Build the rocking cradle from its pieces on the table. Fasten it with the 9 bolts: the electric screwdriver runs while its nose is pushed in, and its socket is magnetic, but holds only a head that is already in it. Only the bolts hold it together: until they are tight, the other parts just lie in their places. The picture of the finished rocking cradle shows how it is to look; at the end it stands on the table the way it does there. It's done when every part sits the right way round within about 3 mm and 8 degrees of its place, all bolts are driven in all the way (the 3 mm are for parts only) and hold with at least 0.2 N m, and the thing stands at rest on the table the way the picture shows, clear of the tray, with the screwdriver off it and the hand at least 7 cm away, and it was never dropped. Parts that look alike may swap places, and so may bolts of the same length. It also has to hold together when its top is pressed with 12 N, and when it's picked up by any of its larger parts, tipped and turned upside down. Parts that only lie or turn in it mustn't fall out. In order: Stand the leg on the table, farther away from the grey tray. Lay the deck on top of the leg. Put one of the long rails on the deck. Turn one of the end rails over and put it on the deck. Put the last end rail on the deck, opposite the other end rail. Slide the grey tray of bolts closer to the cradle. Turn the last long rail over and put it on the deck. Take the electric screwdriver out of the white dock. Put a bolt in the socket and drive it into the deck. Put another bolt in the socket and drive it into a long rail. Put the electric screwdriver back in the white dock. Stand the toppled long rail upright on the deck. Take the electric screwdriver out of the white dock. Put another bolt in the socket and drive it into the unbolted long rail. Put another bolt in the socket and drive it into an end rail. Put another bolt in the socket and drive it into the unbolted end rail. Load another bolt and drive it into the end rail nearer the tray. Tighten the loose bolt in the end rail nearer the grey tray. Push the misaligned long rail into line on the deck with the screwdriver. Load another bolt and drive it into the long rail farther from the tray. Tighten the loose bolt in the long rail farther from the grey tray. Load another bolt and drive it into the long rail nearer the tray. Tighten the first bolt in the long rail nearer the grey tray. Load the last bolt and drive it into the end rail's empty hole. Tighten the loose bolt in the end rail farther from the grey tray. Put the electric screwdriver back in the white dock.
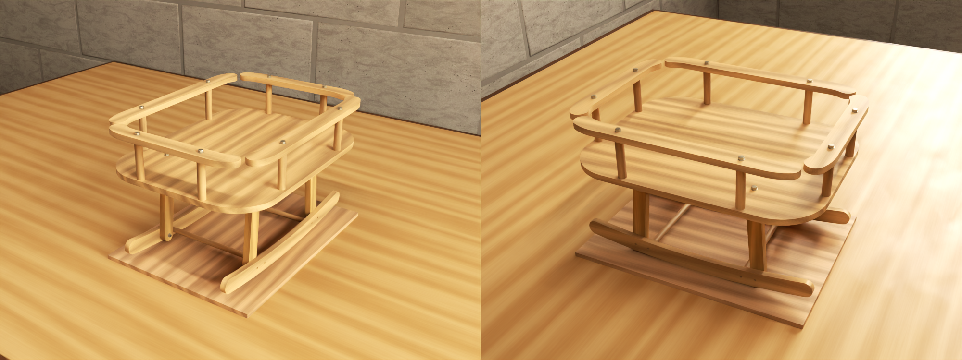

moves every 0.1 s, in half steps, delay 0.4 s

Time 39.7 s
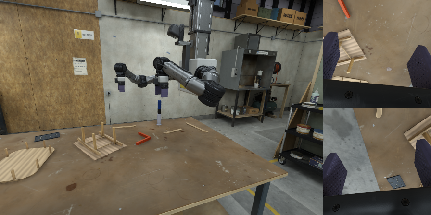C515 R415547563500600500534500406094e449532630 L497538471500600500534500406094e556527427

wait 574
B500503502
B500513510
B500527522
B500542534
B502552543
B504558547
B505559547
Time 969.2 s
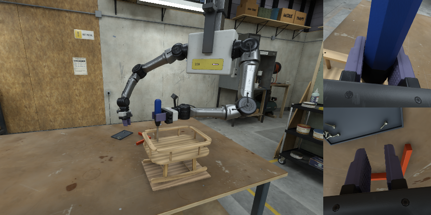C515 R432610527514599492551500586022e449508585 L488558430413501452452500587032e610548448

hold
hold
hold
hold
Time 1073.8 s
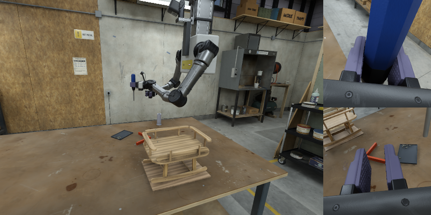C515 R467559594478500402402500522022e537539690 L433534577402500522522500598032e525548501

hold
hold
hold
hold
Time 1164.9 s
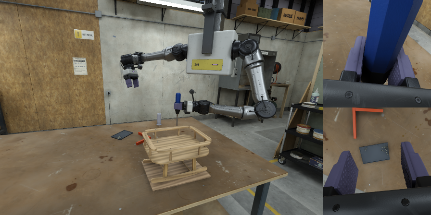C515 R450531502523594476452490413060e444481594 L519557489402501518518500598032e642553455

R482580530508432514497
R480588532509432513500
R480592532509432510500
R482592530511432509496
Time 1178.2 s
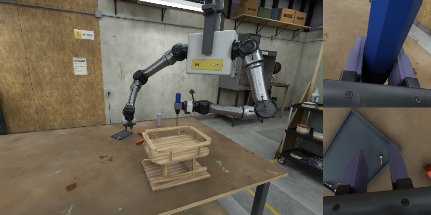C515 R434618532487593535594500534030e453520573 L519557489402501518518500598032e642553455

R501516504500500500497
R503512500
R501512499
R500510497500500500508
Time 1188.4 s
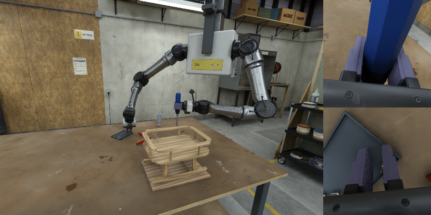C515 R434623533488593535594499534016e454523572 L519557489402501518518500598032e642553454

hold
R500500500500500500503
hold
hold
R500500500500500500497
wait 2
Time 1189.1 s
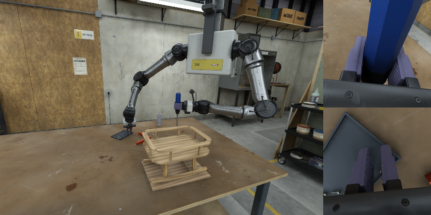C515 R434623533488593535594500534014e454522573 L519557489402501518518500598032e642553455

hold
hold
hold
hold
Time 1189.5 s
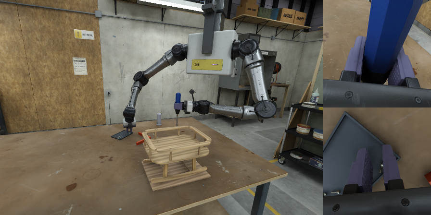C515 R434623533488593535594500534017e454522573 L519557489402501518518500598032e642553455

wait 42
R499500499500500500514
hold
hold
hold
hold
hold
hold
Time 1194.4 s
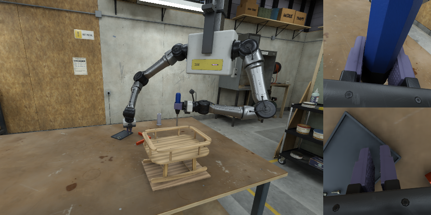C515 R434623533488593535594500534016e454522573 L519557489402501518518500598032e642553455

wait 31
R499500501500498500497
R499500501497496500508
R500502503496492498500
R500504503494488497500
R500506500494484497500
R500504500493484498497
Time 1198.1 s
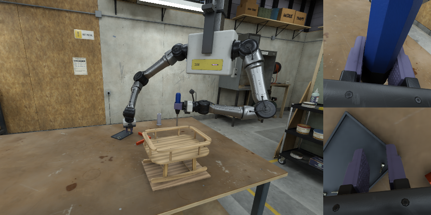C515 R434623533487593535594500534026e454522573 L519557489402501518518500598032e642553455

R500504500493488498500
R499502501496494498500
R499500501500498500496
R500500500
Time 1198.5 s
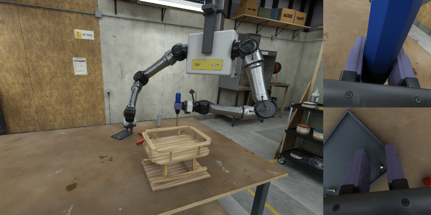C515 R434624534486594530590500544024e454522574 L519557489402501518518500598032e642553455

R500500500500500500497
R500500500
R500500500500500500497
hold
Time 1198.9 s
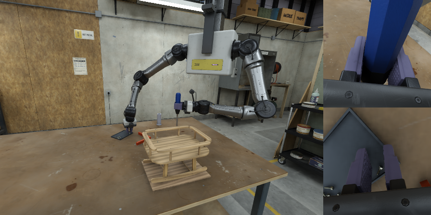C515 R434624534485595527588500547020e454521576 L519557489402501518518500598032e642553455

R500500500500500500497
hold
hold
hold
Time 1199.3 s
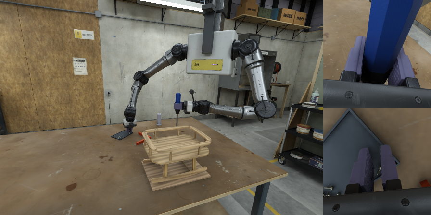C515 R434624534485595527588500548014e454521576 L519557489402501518518500598032e642553455

hold
R500504500
R500508500
R501510499
R501508499
R500506497
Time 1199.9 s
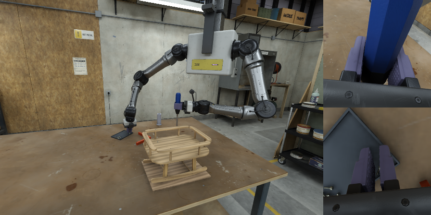C515 R434624534485595527588500548011e454521576 L519557489402501518518500598032e642553455

R500504497500500500497
hold
hold
hold
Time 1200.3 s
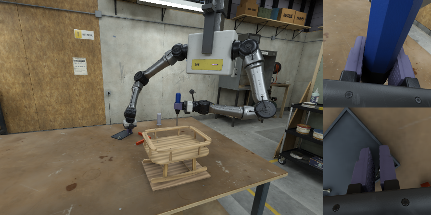C515 R434626534485595527588500547011e455522575 L519557489402501518518500598032e642553455

hold
hold
R499504499500500500497
hold
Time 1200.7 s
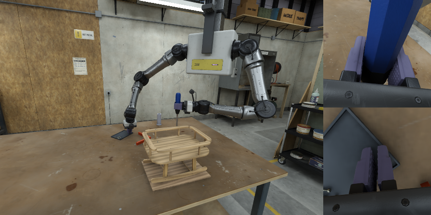C515 R435626534486595527588500548007e455522575 L519557489402501518518500598032e642553455

hold
R500504500500500500508
hold
hold
hold
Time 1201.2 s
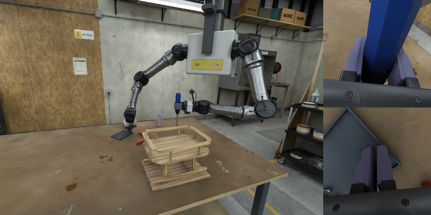C515 R434626533486595527588500548006e455522574 L519557489402501518518500598032e642553455

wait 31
R500504500501502501500
R497502503501508501500
R493502507500514500500
R485502511500524500500
R480502513500530500500
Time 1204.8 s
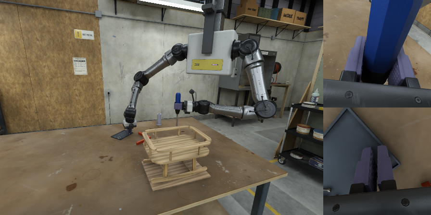C515 R434626533486595527588500547006e455522575 L519557489402501518518500598032e642553455

R478502512500532500500
R483502511500530500500
R486504508501524501500
R491504505500516500515
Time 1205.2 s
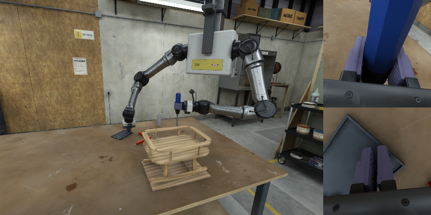C515 R432626535490595529594500535006e455522574 L519557489402501518518500598032e642553455

R496504501500508500508
hold
R499504501
hold
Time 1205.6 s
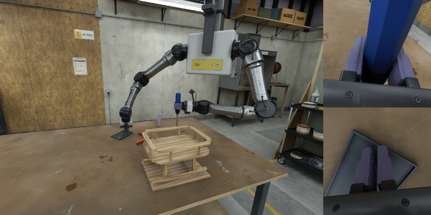C515 R429626537495595530599500516006e455523574 L519557489402501518518500598032e642553455

hold
R499500501501500501507
R500486500499500501500
R502474496494502500500
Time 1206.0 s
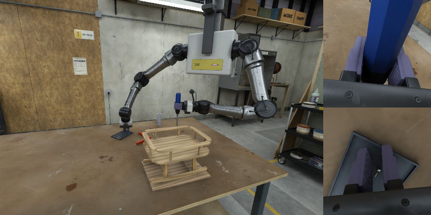C515 R429626537496595530599500514018e455523573 L519557489402501518518500598032e642553455

R499478490486508499500
R499490482477514499500
R501498480475516499500
R499498479472516499500
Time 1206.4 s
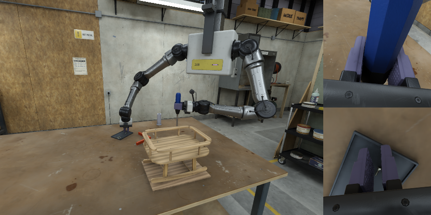C515 R429624537496596529599500514016e455523574 L519557489402501518518500598032e642553455

R501498477469516499500
R502498479470516500500
R501498483477514499500
R499498487486508499500
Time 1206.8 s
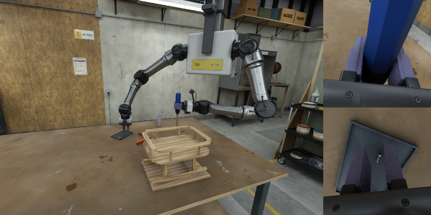C515 R429622534498599516600501505022e454519579 L519557489402501518518500598032e642553455

R499500493492504500500
hold
hold
hold
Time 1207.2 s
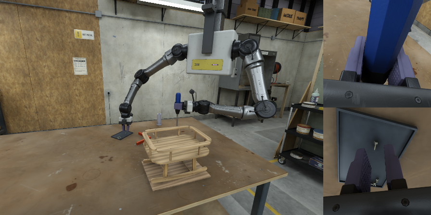C515 R429621529499600495600500493022e454518583 L519557489402501518518500598032e642553455

hold
hold
hold
hold
hold
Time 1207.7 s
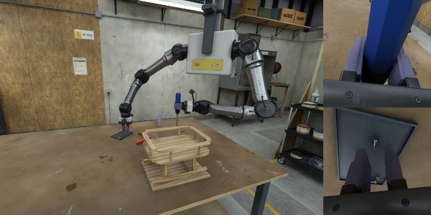C515 R429621529499600493600500492022e455518584 L519557489402501518518500598032e642553455

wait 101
R500500500500500500497
R499504499500504500496
R497510494500510500508
R496516490500514500508e501510483
R496518490500514500497
R496514493500512500500
R497512497
R499512499
R499512501500500500508
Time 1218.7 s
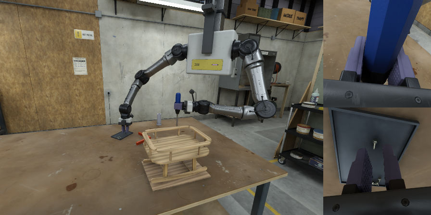C515 R429624528499600493599500486020e455520582 L519557489402501518518500598032e642553455

R499508501500500500497
hold
hold
R503504500500500500497
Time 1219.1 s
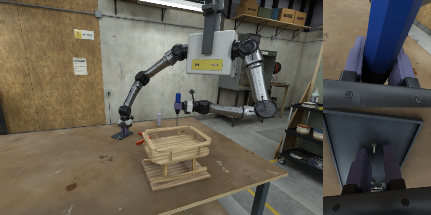C515 R428626526499600493598500480016e456522580 L519557489402501518518500598032e642553454

hold
R503504500500500500497
hold
R501504501500500500497
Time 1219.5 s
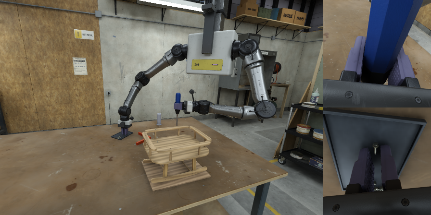C515 R428627527499600493598500480013e456523579 L519557489402501518518500598032e642553455

hold
hold
hold
hold
